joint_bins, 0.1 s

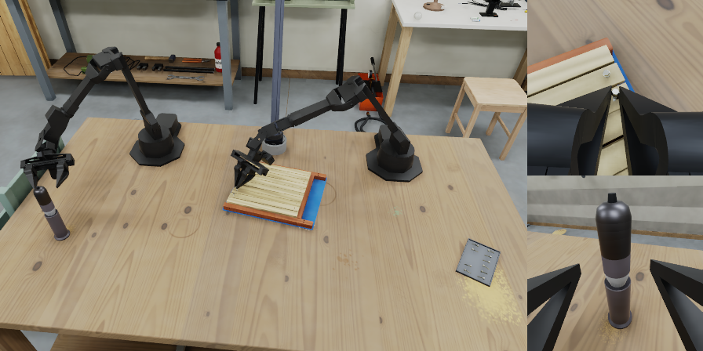R joints -49 11 119 92 64 52, 473 -665 165, 91 33 -26, 34 -94 0, 60. L joints 75 39 73 -34 40 57, 291 -105 51, 48 -39 -78, -63 -78 0, 6. Camera 1300 84 1005, -74 -7 -66, -10 100 0

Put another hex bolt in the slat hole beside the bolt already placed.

128 128 128 128 128 128 231 128 128 128 128 128 128 7
